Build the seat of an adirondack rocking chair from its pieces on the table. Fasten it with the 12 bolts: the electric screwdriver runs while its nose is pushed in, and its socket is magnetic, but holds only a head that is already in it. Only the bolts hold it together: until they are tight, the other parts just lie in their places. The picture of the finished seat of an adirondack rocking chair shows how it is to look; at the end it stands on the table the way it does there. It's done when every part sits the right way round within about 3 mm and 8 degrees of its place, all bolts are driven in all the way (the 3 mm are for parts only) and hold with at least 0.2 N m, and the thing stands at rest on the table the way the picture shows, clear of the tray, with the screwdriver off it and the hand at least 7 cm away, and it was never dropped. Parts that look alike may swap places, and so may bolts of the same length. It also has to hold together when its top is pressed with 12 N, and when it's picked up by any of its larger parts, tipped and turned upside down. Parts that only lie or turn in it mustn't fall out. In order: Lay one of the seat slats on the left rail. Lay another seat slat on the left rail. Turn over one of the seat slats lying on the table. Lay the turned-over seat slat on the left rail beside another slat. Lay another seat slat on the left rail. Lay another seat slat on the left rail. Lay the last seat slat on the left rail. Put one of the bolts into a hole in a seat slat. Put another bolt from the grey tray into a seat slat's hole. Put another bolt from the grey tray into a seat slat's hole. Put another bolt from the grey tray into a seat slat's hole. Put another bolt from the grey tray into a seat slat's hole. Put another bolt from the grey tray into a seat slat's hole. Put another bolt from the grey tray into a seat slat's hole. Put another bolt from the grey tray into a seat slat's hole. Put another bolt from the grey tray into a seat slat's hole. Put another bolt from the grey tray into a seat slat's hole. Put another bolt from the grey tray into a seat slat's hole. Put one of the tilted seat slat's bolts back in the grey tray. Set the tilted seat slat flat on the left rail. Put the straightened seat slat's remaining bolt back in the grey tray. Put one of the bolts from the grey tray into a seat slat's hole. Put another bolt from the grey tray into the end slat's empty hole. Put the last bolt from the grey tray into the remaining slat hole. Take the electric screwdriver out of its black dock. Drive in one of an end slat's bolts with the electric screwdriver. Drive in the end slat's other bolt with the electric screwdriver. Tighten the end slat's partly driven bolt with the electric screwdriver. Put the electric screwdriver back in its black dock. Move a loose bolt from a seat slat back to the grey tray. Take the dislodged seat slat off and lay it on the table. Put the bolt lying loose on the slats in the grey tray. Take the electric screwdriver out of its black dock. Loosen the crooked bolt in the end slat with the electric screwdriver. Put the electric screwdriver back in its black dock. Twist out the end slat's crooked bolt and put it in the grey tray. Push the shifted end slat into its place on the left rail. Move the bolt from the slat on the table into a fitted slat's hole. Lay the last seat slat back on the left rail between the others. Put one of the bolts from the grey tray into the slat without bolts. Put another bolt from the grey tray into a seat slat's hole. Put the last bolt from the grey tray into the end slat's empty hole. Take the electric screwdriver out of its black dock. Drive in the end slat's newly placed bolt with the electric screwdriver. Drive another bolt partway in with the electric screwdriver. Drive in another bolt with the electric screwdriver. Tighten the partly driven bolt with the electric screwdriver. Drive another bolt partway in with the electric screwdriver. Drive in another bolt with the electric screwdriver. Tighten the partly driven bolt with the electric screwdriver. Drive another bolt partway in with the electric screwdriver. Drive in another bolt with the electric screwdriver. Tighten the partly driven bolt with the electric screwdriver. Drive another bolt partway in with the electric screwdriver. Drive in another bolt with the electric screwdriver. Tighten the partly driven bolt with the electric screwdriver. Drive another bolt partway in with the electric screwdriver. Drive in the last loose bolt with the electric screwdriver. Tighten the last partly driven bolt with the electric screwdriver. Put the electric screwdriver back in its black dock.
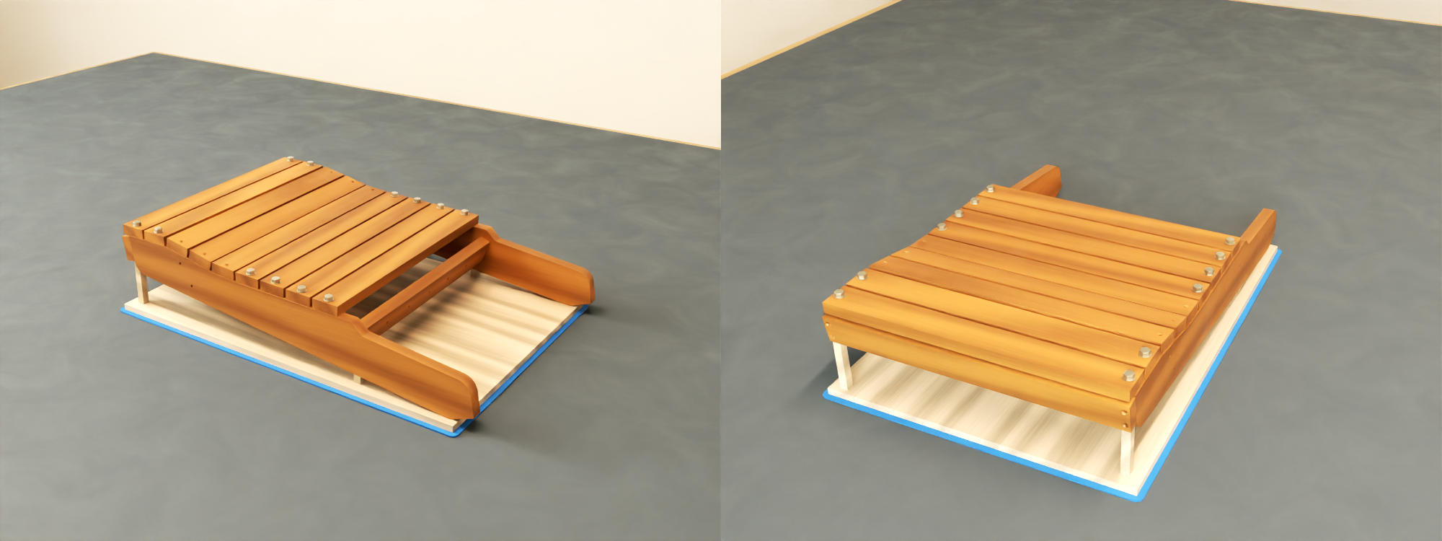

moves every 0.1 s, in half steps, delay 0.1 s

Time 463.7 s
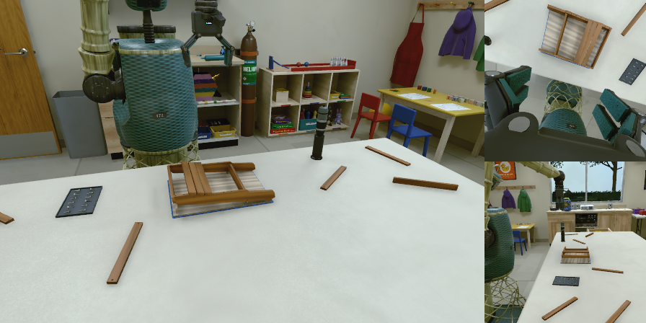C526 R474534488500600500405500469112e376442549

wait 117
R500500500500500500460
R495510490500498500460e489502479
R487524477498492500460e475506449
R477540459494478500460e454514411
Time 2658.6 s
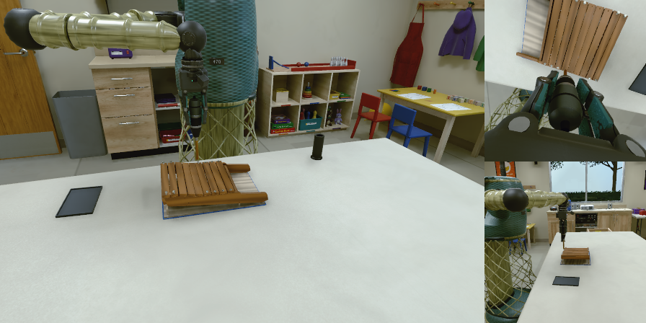C526 R464571479500600500403500474035e344511491

R500504500
R500502502
R500502502
hold
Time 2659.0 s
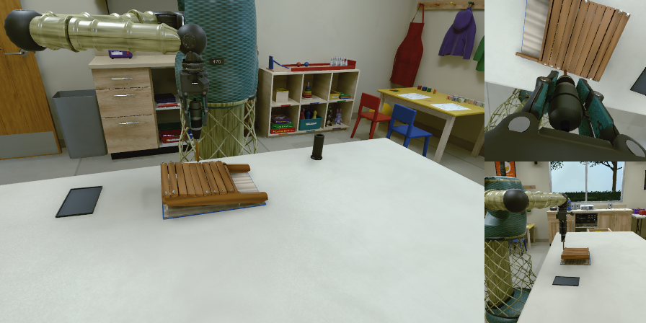C526 R464573479500600500403500474035e344512490

R502500500
R504500498
hold
R504500500
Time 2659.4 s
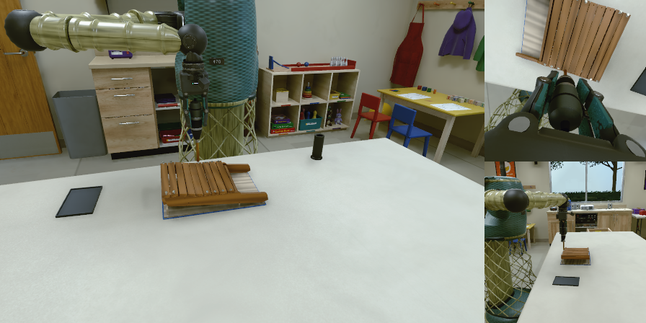C526 R464573479500600500403500474035e344512490

R504500502
R504500504
hold
R500500504
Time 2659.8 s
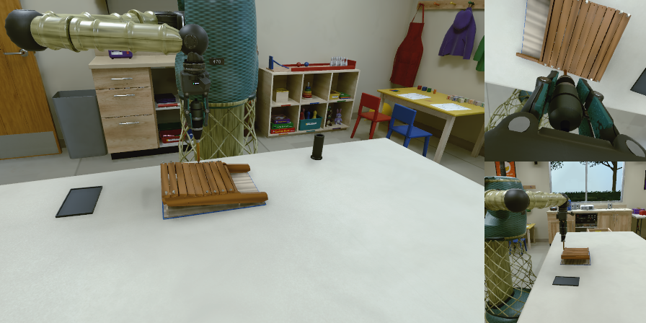C526 R465573479500600500403500474035e345511490

R498500504
R496500502
R498500498
R500498496
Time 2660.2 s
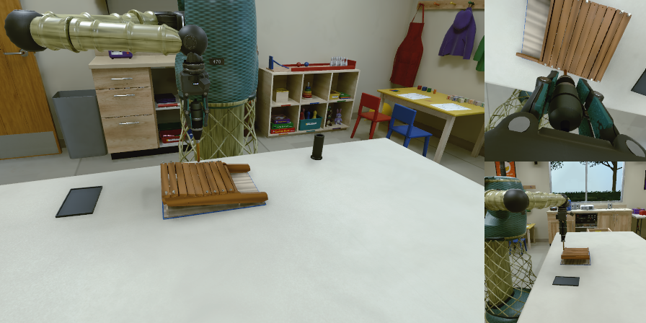C526 R464574480500600499404500474035e344512490

hold
R502498500
hold
R502500502
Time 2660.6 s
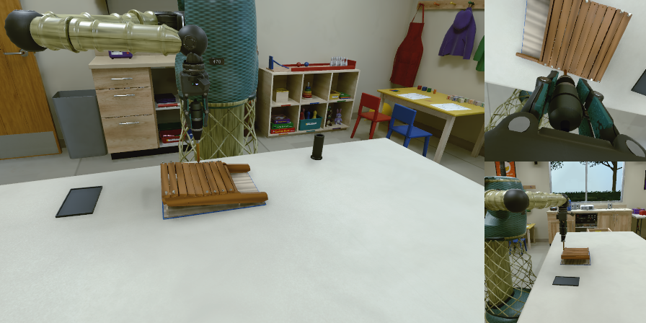C526 R464574479500600500403500474035e345512490

hold
R500500502
hold
hold
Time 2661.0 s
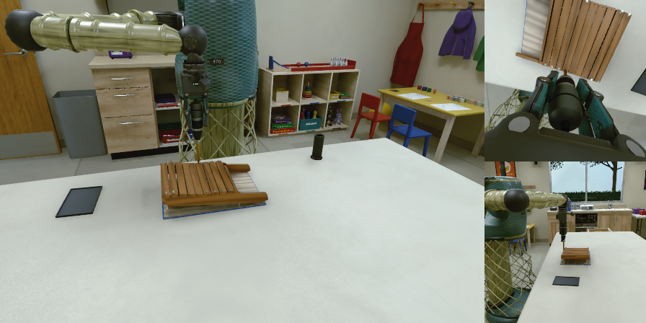C526 R464574479500600500403500474035e345512490

hold
hold
hold
hold
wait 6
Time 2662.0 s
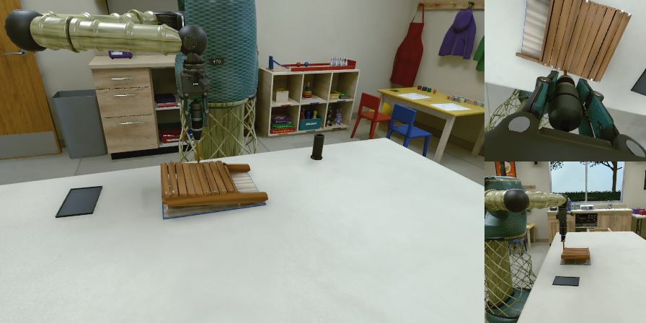C526 R464574479500600500403500474035e345512490

R500502500
R500504500
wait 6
R502504500
R502506500
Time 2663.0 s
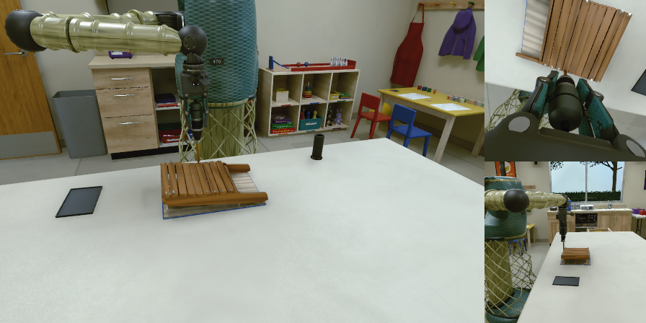C526 R464574479500600500403500474035e345512490

R500508502
R500508502
hold
hold
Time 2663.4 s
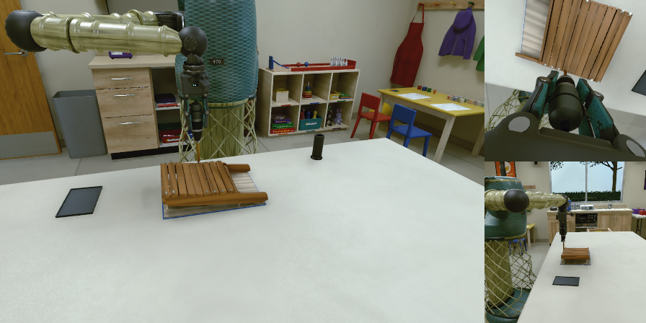C526 R464575480500600500403500474035e345512490

R500506500500498500500
R500506500500488500500
R502506500500478500500e500510500
R502506500500474500500
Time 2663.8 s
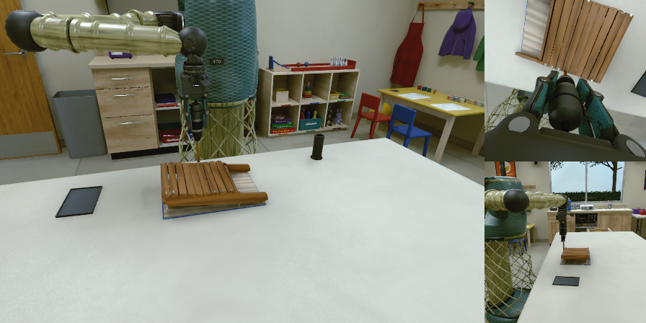C526 R464575480500600500405500470035e345512490

R500506500500474500500
R500504500500474500500
R500506502500474500500
R502506500500472500500
